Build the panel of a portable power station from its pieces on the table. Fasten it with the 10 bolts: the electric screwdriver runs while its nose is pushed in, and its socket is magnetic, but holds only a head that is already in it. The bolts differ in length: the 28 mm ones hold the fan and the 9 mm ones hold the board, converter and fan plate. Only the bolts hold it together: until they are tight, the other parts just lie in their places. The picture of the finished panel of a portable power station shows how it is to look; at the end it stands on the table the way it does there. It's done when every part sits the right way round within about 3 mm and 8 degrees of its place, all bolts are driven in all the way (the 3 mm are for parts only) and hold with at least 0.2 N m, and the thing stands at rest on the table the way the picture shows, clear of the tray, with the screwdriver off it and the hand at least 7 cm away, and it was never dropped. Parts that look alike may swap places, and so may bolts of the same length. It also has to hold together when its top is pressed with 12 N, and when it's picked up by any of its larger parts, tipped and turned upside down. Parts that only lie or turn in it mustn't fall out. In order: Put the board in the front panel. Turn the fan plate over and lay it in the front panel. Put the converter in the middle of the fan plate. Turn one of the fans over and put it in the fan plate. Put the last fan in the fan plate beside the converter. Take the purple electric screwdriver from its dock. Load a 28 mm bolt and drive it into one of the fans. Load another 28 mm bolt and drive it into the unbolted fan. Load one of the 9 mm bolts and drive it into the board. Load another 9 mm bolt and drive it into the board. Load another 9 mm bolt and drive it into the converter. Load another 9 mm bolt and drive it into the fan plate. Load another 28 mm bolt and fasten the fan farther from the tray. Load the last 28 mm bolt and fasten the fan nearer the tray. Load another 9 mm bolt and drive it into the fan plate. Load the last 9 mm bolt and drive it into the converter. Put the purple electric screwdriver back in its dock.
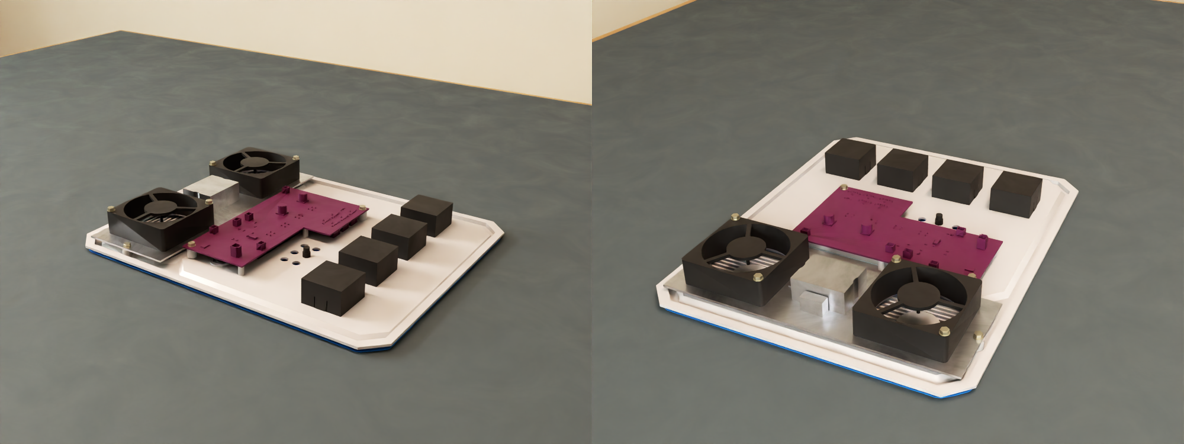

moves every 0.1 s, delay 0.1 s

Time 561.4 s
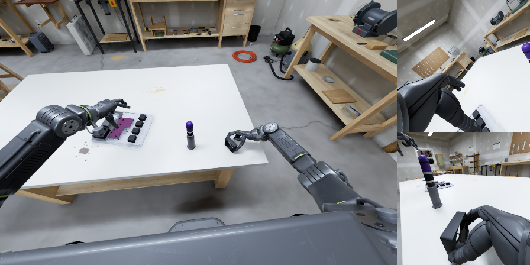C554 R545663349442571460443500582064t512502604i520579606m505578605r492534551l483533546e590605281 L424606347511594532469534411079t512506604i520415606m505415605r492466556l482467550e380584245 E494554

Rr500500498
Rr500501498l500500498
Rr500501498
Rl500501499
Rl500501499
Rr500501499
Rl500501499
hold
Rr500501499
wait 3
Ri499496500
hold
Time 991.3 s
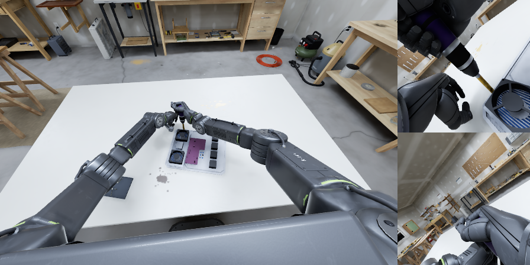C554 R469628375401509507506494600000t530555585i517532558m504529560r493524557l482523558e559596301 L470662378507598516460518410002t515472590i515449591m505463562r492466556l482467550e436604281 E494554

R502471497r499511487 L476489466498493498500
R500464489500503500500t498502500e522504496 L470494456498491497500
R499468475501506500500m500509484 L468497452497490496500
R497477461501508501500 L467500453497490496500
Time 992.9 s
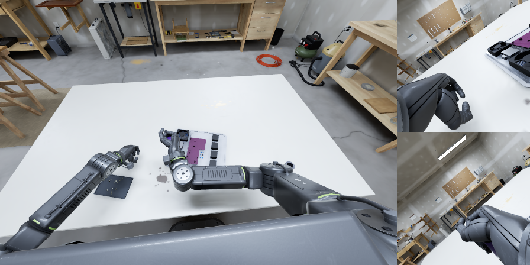C554 R466616324414508550550494587000t530555586i517531557m505529559r493524558l482523557e566616280 L429661322517598510503509401002t515472590i515449591m505463562r492466556l482467550e397605225 E494554

R500499481 L461503444496488496500
L460503444496488496500
L460504445496489496500
L462505447496489497500
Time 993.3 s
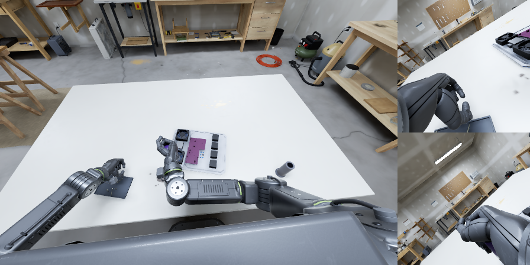C554 R466616317417508555555495583000t530555585i517531557m505529559r492524558l482523557e563622273 L417662305520598509516505401002t515472590i515449591m505463562r492466556l482467550e391595211 E494554

L468511455497491497500
Rm500509485 L475518465497492498500
Rr499511487 L484522477
L491522487
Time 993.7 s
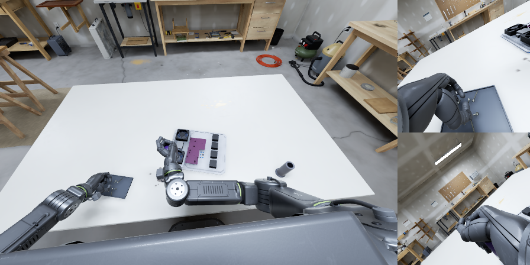C554 R466616317417507556555495583000t530555585i517531557m505529559r492524558l482523557e563622272 L407665291523597508526501404002t515472590i515449591m505463562r492466556l482467550e390586201 E494554

L496515494
L499508497
hold
hold
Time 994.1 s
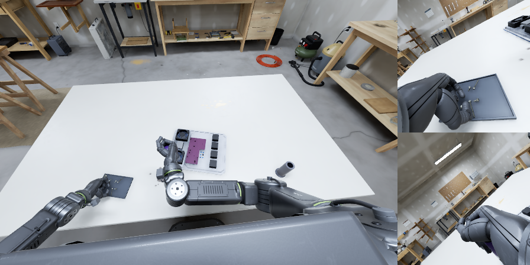C554 R466616317417507556555495583000t530555585i517531557m505529559r493524558l482523557e563622272 L405671288524597507529500404002t515472590i515449591m505463562r492466556l482467550e391588200 E494554

Ri500506489
hold
hold
Rt499503498
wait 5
Rt499503499
hold
hold
hold
Rr499511486
hold
hold
hold
Rl499511479
Rt498503498
Rm500508484
hold
hold
hold
hold
Rr498511486
hold
hold
Rt498503499
hold
hold
Rm499509484
hold
Rt498503498
Rr499511487 L502500500500501500500
L506503502500504500500
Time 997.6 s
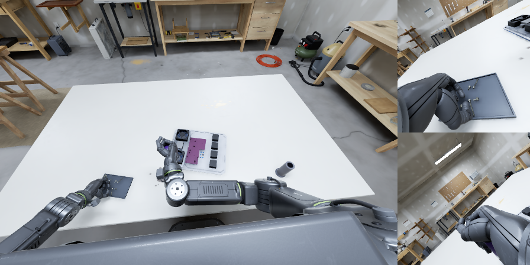C554 R466616317417507556555495583000t530555586i517532557m504529559r493524557l482523557e563622272 L404671288523597507529500404002t515472590i515449591m505463562r492466556l482467550e391588200 E494554

L510506503500508500500
L512507504501510500500
L511507503501510500500
L508506502
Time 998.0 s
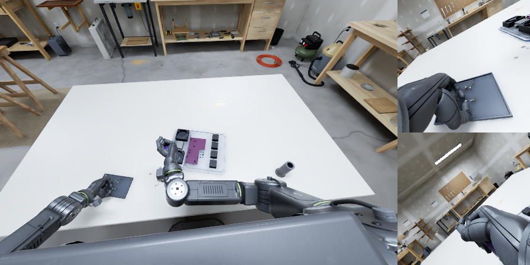C554 R466616317417507556556495583000t530555585i517532558m504529559r493524558l482523557e563622272 L407673288524597506523500403002t515472590i515449591m505463562r492466556l482467550e390588202 E494554

L505506501500504500500
L503506500500502500500
L502506500
hold
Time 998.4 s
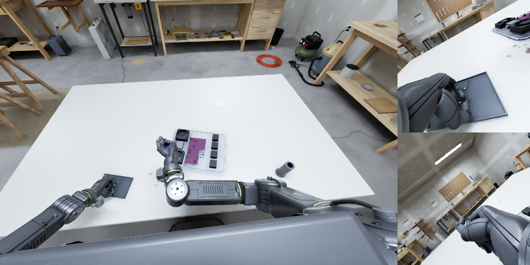C554 R466616317417507556556495583000t530555585i517532558m504529559r493524558l482523557e563622272 L408675289524597504517500401002t515472590i515449591m505463562r492466556l482467550e389588205 E494554

hold
hold
Rm500508484 Lt500501501
Rt499502499
hold
hold
Li499500501
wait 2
Lt500502501
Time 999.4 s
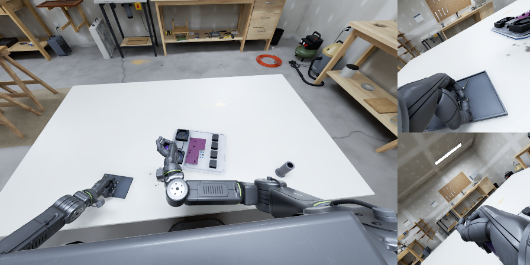C554 R466616317417507556555495583000t530555586i517532558m505529559r493524558l482523557e563622272 L408676290524597504516500401002t515472590i515450592m505463562r492466556l482467550e389589206 E494554

hold
Lt500499500i500501500
Lt500496499i501504499m500500498r500500498l501500498
L502500499m500500497
Ri500506490 Lr500500497
Lt500498499i500502499m500500497l500500498
L501499499i500502499m500500497r500500498l500500498
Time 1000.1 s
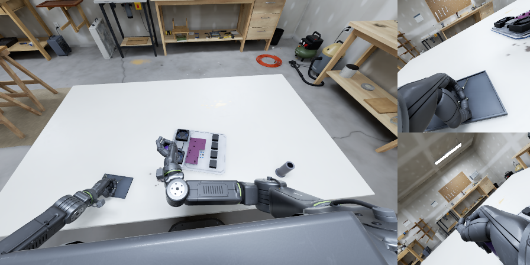C554 R466616317417507556555495583000t530555586i517532558m505529559r493524558l482523557e563622272 L409676289524597504516500401000t515468589i516453591m505463560r492466553l483467548e389589206 E494554

Lt500498500r500500498l500500498
L501500499m500500497r500500498l500500498
Li500501500r500500498
L501501499t500498500i500502500r500499498l500499498
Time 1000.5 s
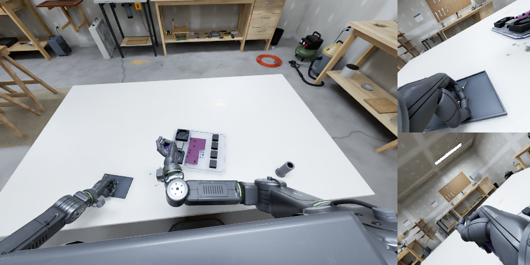C554 R466616317417507556555495583000t530555586i517532558m505529559r493524558l482523557e563622272 L409676289524597504516500401000t515467589i516455590m506463556r492467551l482467546e389589206 E494554

Rt498503498
hold
Lr499499499
Rr498511486
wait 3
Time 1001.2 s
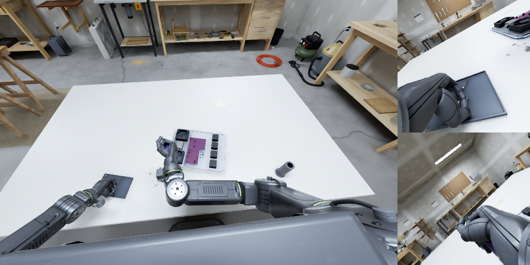C554 R466616317417507556555495583000t530555585i517532558m505529559r492524558l482523557e563622272 L408676289524597504516500401000t515467589i516455591m506463555r491465549l482466544e389589206 E494554

Rt498502499
Ri500506489
hold
hold
Rt499502499
hold
hold
hold
hold
Rr499511486
hold
hold
hold
hold
hold
Li500502499
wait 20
R498499496501499499500 L501500499
R493500490504496497500e498504491 L501499499
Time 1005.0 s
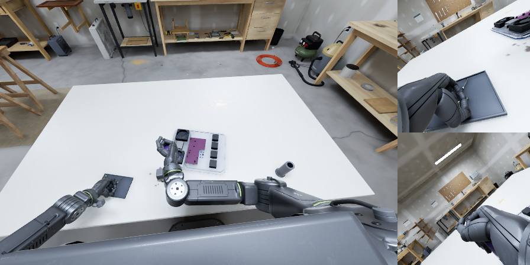C554 R466616317417507556555495583000t530555585i517532558m505529559r493524558l482523557e562622272 L408676289524597504516500401000t515467589i516455591m506463555r491465549l482466544e389589206 E494554

R487500481507492495500e498507484 L501498499
R482501473510488493500e498509478 L501496499
R479502467512486491500l498511480 L501493499i500503499
R477504463513484490500 L501491500
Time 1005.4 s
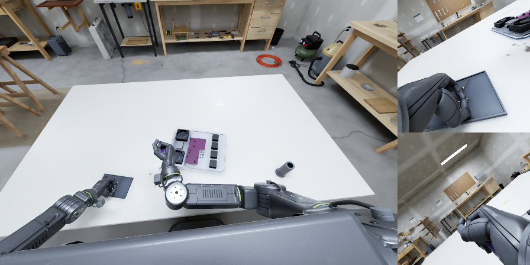C554 R463616312414507551550488586000t530555585i517532558m505529559r493524558l482523557e562623269 L409676289524597504516500401000t515467590i516455591m506463555r491465549l482466544e389589206 E494554

R477506461514483490500r499511487 L501488500500501501500t500498499
R478508459515482490500 L502484500500502501500t500497499
R480509459515482489500 L505481501500505502500i501503498
R482510459515482489500l499511480 L509483502501508503500
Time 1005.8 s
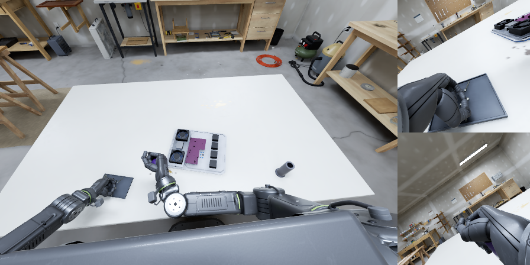C554 R455618301408510537533471590000t530555585i517532558m505529559r493524558l482523557e562624267 L409673290524597504516500401000t515467590i516455591m506463555r491465549l482466544e388587205 E494554

R484512459515482489500 L513486503501512504500
R486513460515482489500e501496511 L517490504501516506500
R488515460515482489500l499511479 L520492505501520507500
R490516461515482489500i499506489 L522493506501522508500
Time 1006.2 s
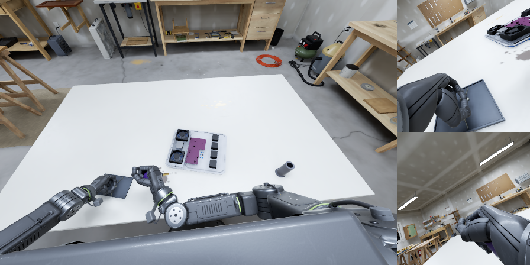C554 R450621288404515522513454588000t530555585i517532558m505529559r493524558l482523557e562624269 L412668290520598503505502400000t515467590i516455591m506463555r491465549l482466544e386583208 E494554

R491518461514482489500 L523493506502524508500
R493519462515482489500 L524493506502525508500
R495520463515482489500e499493513 L524493505502525508500
R497521464515482489500 L525493505501525508500
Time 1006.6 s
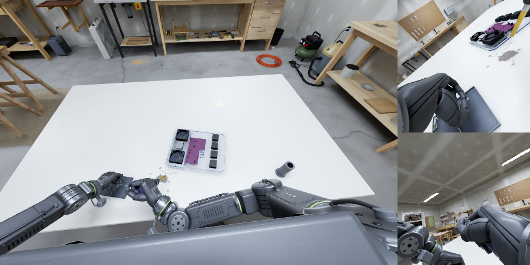C554 R446627276403524507491441580000t530555585i517532558m505529559r493524558l482523557e562622271 L418667292512599500481502402000t515467590i516455591m506463555r491465549l482466544e383581214 E494554

R499522465515482489500 L525494506500525507500
R501523466515482489500l500512480 L525496507499526504500
R503523467515482489500r498511486 L524499507497526501500
R504524469515482489500 L523501507494525497500
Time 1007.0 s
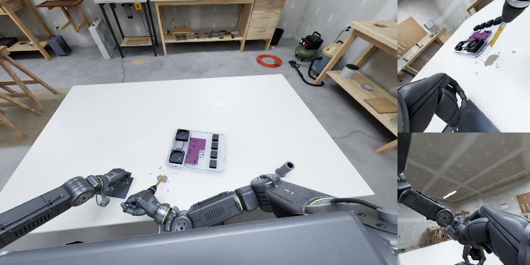C554 R445634264406534494471431566000t530555585i517532558m505529559r493524558l482523557e562621275 L425665295504600498456500410000t515467590i516455591m506463555r491465549l482466544e382580221 E494554

R506524471515482489500 L523503507492524494500
R507525473515482489500e497491516 L523504508491524492500
R509526474516482489500 L523504508491524491500
R510526476516482489500t498503499 L523504508490524490500
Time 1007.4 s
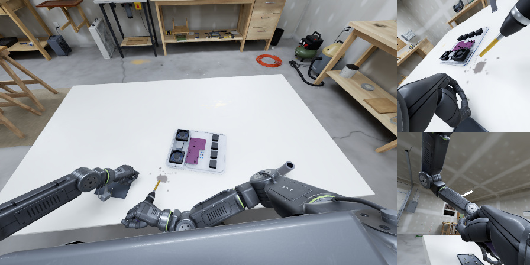C554 R446642255412545483453426548000t530555585i517532558m505529559r493524558l483523557e562619278 L432667297506599490434496425000t515466590i516456591m506463555r491465549l482466544e383583229 E494554

R511525479516482489500l499511480e501494509 L523504508490523490500
R513525481515482488500i500506488 L523504508490523490500
R514525483515482488500 L523505507490522491500
R516525484515482489500e502494508 L521508507491521492500
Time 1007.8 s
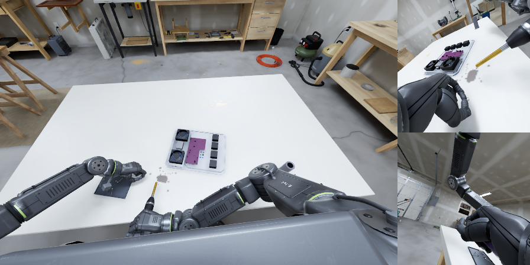C554 R449650248422558476438426526000t530555586i517532558m505529559r493524558l483523557e561617281 L438668299512597477417497444000t515466590i516456591m506463555r491465549l482466544e388591237 E494554

R513527488515483490500l498511480e499496506 L518511506492518494500t501497499i500503499
R507531494514484490500 L513516504494513495500
R498534501512487492500 L509517502496509497500
R489532507508492494500 L505515501
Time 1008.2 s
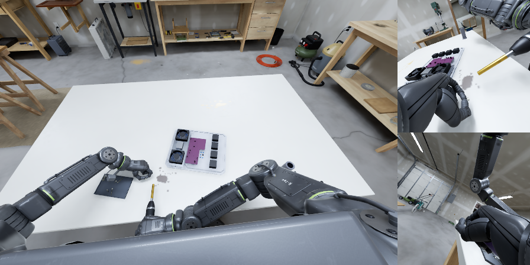C554 R453659243433569472428431503000t530555586i517532558m505529559r493524558l482523557e561615283 L444671301514593466408500462000t515466590i516456591m506463555r491465549l482466544e395599246 E494554

R485527511 L503512500t500496498
R486519512l499512480e475496502 L502509499
R491512511 L501506499
R495508510t499502498e492500499
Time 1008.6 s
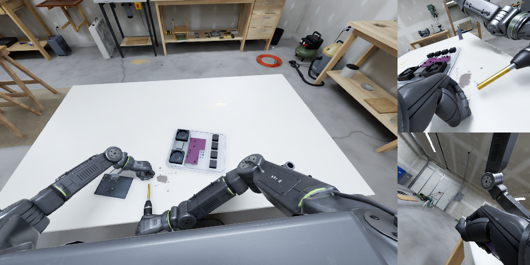C554 R450668246439574472425435493000t530555586i517532558m505529559r493524558l482523557e551612286 L445676301514592463406501466000t515466590i516456591m506463555r491465549l482466544e399602248 E494554

R498505507
hold
hold
R501500501502500500500
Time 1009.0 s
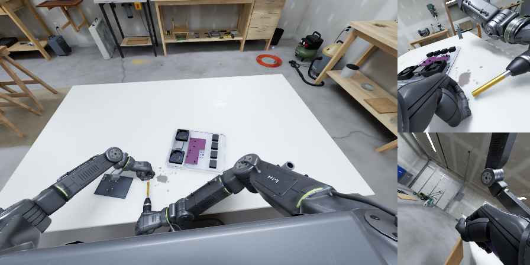C554 R448671248439574472424435493000t530555585i517532558m505529559r493524558l482523557e548612286 L445677301514592464406501466000t515466590i516456591m506463555r491465549l482466544e399602249 E494554

Rr499511486
R501499500
hold
hold
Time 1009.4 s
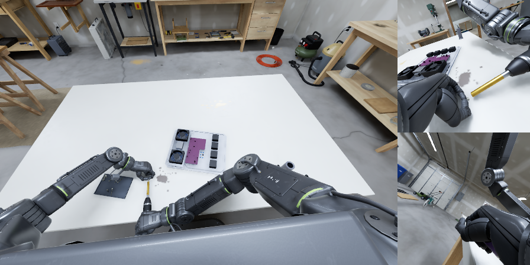C554 R448671249439574473424435492000t530555585i517532558m505529559r493524558l482523557e549612286 L445677301514592464406501466000t515466590i516456591m506463555r491465549l482466544e399602249 E494554

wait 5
L501501499
hold
Rt499502500
hold
hold
hold
Rl499512481 L501502499
hold
hold
Rt498503498
hold
hold
Ri501505488 Le507510494
hold
hold
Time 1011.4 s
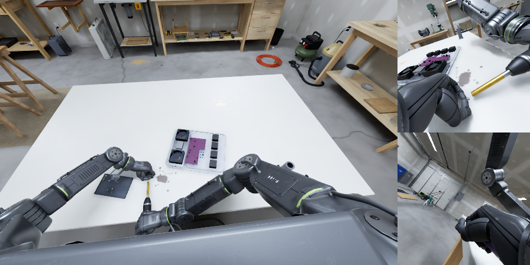C554 R448671249439574473424435492000t530555586i517532558m505529559r493524558l483523557e548612286 L445677301514592464406501466000t516466590i516456591m506463555r491465549l482466544e399603249 E494554

L501501498
hold
Ri500505488r498511486
hold
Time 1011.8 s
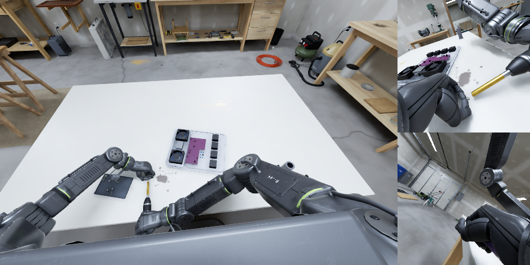C554 R448671249439574473424435492000t530555586i517532557m505529559r493524558l483523557e548612286 L445677301514592464406501466000t516466590i516456591m506463555r491465549l482466544e401604247 E494554

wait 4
Rt499502498
Ri499506488
hold
Rl498511481
hold
hold
Li501504498
hold
hold
hold
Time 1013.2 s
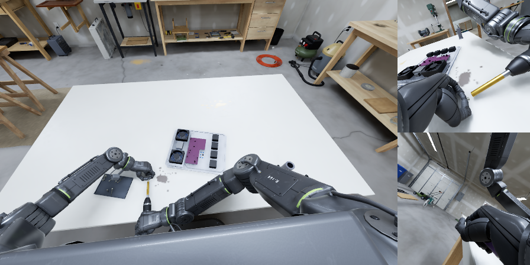C554 R448671249439574473424435492000t530555585i517532557m505529559r492524558l482523557e549612286 L445677301514592464406501466000t515466590i516456591m506463555r491465549l482466544e401604247 E494554

hold
hold
hold
hold
Rr499511486l499512481 L501502499
Rt498502500
Ri499506489 Lt499497499
L501501499
hold
hold
hold
Rt499503498
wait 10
Rm499509485
hold
hold
hold
hold
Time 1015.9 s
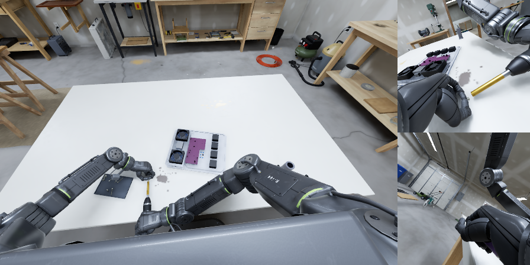C554 R448671249439574473424435492000t529555585i517532557m505529559r493524558l482523557e548612286 L445677301514592464406500466000t516466590i517456591m506463555r491465549l482466544e401605247 E494554

hold
hold
Rm500508484
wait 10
Rt498503498
hold
hold
Rl499511481
hold
hold
hold
Ri498506488
hold
Rt498502498
hold
Rt499502499
R501500500
R501501501e500501498
R501503501
R501503501e501503496
R501503501
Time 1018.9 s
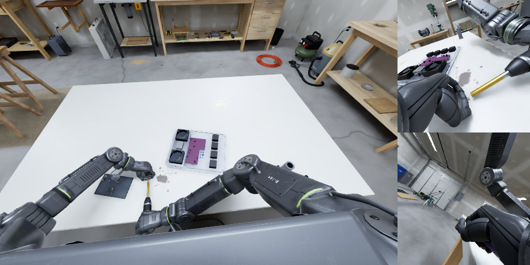C554 R448672249439574473425435492000t530555585i517532558m505529559r493524558l482523557e548612286 L445677301514592464406500466000t516466590i517456591m506463555r491465549l482466544e401605247 E494554

R501503501
R501503501e500503498
hold
R501502499r498511486e501503496
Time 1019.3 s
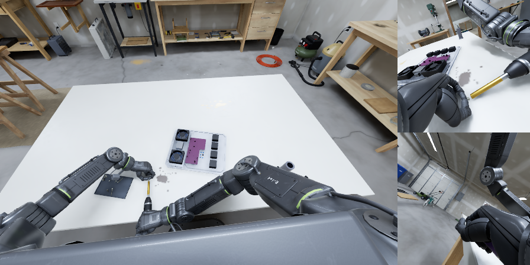C554 R448673249439574473425435492000t530555585i517532558m505529559r493524558l482523557e548613285 L445677301514592464406500466000t516466590i517456591m506463555r491465549l482466544e401605247 E494554

Ri499506488
hold
hold
hold
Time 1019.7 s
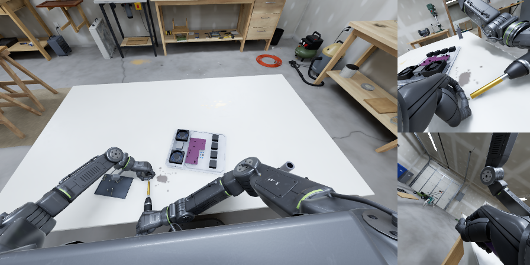C554 R448673249439574474425435492000t530555585i517532558m505529560r492524558l482523557e549614284 L445677301514592464406501466000t516466590i517456591m506463555r491465549l482466544e401605247 E494554

hold
hold
hold
Rr499511486
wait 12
Rl498511481
hold
hold
hold
Rl499511481
hold
hold
Rr499511486
hold
Rm500508483
hold
Rl500512481
hold
Rt499503499
hold
hold
hold
hold
hold
Rl498511481
hold
hold
hold
hold
hold
R500499501m500508484
R499499502
R499500503t498503498
R500500503
R500500503
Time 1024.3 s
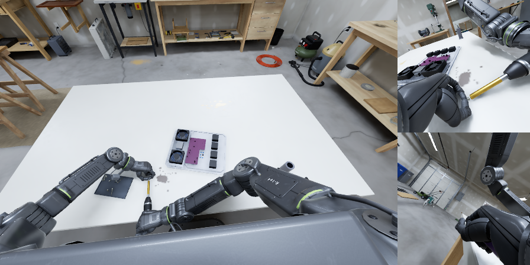C554 R448674250439574474425435492000t530555586i517532558m505529559r493524558l482523557e548614284 L445677301514592464406500466000t515466590i517456591m506463555r491465549l482466544e401605248 E494554

R500500503
R500500503i500506488
R500500503e498500501
R500500504e499501500 L501502499
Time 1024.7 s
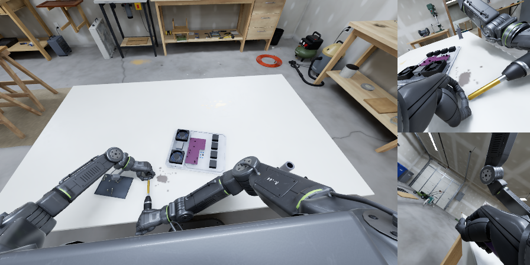C554 R447674251439575474425435492000t530555586i517532558m505529559r493524558l482523557e548613285 L445677301514592464406501466000t515466590i517456591m506463555r491465549l482466544e401605248 E494554

R500500504l499511480
R500500504
R500500505
R500500505 L501502498
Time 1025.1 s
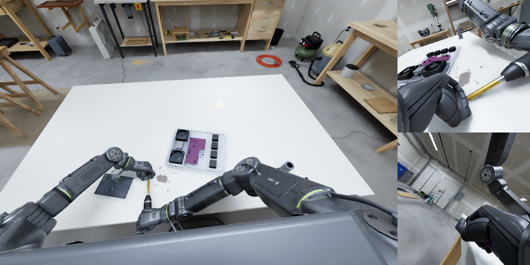C554 R447674252439575475425435491000t530555586i517532558m505529559r493524558l482523557e548614285 L445677302514592464406501466000t515466590i517456591m506463555r491465549l482466544e401605248 E494554

R500500506t499502498m499508484
hold
hold
Rl500512480
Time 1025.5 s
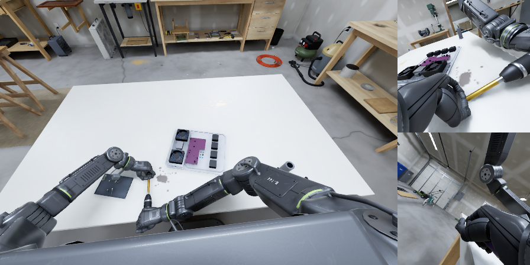C554 R447674253439575475424435492000t530555585i517532557m505529559r493524558l482523557e548613285 L445677302514592464406501466000t515466589i516455591m506463555r491465549l482466544e401605248 E494554

L501501497
L501502497
Rl499511480
R501499500 L501503496
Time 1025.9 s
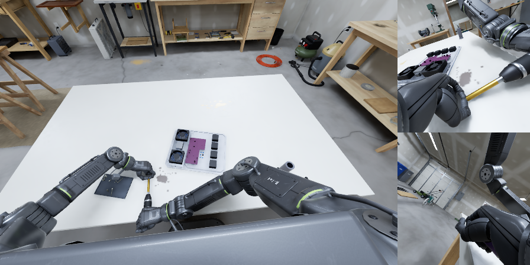C554 R447674253439575475424435492000t530555585i517532558m504529559r493524558l483523557e548613285 L445677302514592464406501465000t515466589i516455591m506463555r491465549l482466544e401605248 E494554

R501499498 L501502496
R501499497i499506488 L501503496
R502499496
Rt499502500r498511486
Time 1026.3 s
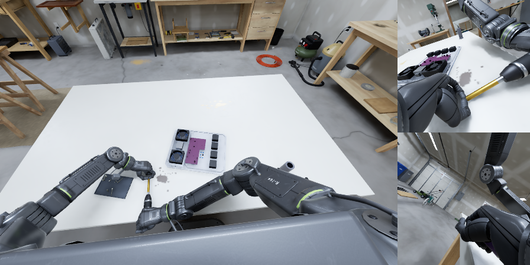C554 R447674252439575475424435492000t530555585i517532558m504529559r493524558l483523557e548614284 L445677302514592464406501466000t514466589i516455591m506463555r491465549l482466544e401605248 E494554

Rl498511481 L501502497
Rm500508484
hold
hold
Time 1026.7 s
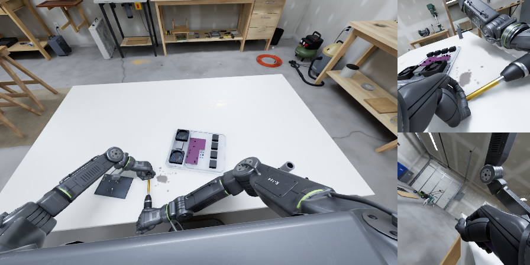C554 R447674252439575475424435491000t530555586i517532558m504529560r492524558l482523557e548614284 L445677302514592464406501466000t514466589i516455591m506463555r491465549l482466544e401605247 E494554

hold
hold
Rt498503498
hold
Rr499511486
Rl499511481
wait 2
R501499498 Lt500499500i500502499
R501499497 Lt500501500i500499500
R501498496l500512480
R501498496 Lt500502500i500498500
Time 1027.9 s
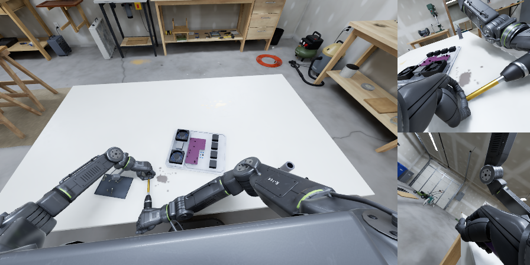C554 R447674252439575474424435491000t530555586i517532558m504529559r493524558l482523557e548614284 L445677301514592464406501466000t514466589i516455591m506463555r491465549l482466544e401605247 E494554

R502498495 L500501498t500503501i500498501
R502497494 L500500498i500498501
R502496494 Li500498501
R502495494t499503498 L501499498t500503501i500497501
